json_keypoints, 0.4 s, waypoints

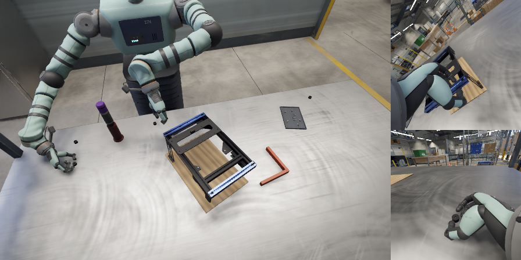R 578 -378 6, 0 75 -67, 100 0 0, 16, tips 14 19 91, 14 59 91, 5 37 62. L 573 17 176, 7 -3 -100, -88 -46 -5, 12, tips 15 -22 91, 14 -57 92, 6 -37 62. Base. Camera 1114 65 744, -63 10 -77, 20 98 -4
{"right": {"points": [577.5, -468.0, 86.0, 559.7, -378.4, 6.1, 595.9, -378.4, 6.2], "thumb": [14.0, 19.2, 90.6], "index": [14.2, 59.2, 91.1], "middle": [5.3, 36.8, 62.2]}, "left": {"points": [564.7, 20.1, 295.2, 559.2, 9.6, 174.7, 587.2, 24.2, 176.3], "thumb": [14.6, -22.4, 90.7], "index": [14.2, -56.7, 91.6], "middle": [5.6, -36.5, 62.0]}, "base": [0.0, 0.0, 0.000]}

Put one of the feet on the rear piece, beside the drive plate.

{"right": {"points": [578.0, -467.9, 77.8, 559.7, -378.4, -2.2, 596.7, -378.5, -2.2], "thumb": [14.0, 19.1, 90.6], "index": [14.2, 59.3, 91.1], "middle": [5.3, 36.4, 62.3]}, "left": {"points": [564.8, 20.0, 295.0, 559.2, 9.5, 174.6, 587.4, 24.3, 176.2], "thumb": [14.6, -22.2, 90.7], "index": [13.9, -56.7, 91.6], "middle": [5.6, -36.5, 61.3]}, "base": [0.0, -0.1, 0.000]}
